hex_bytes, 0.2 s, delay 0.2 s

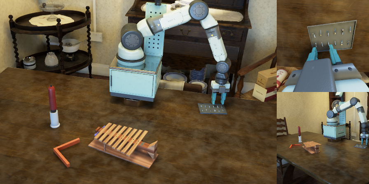R 488 1038 1655, 1 100 -6, -100 0 -6, 42. Camera 1072, 2 51 86, 100 -4 0

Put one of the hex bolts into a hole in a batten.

7FE80082C800800800E11
